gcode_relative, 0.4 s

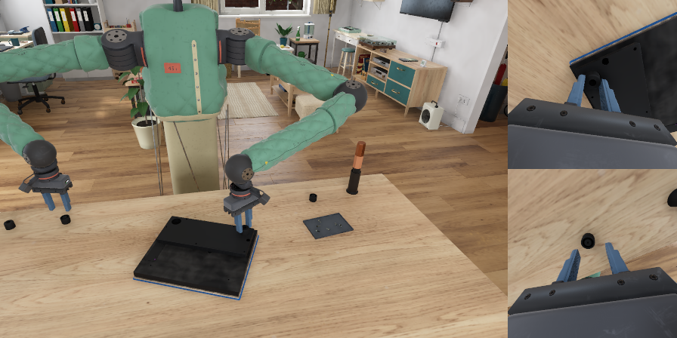R 523 -461 64, 0 0 -100, -25 -97 0, 47. L 735 148 66, 6 4 -100, 51 -86 -1, 28. Base. Camera 1531 21 758, -84 17 -51, 19 98 1

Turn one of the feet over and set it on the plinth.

T2 G91 G1 X0.0 Y-0.7 Z-8.6 A0.0 B0.0 C0.0 S18.1
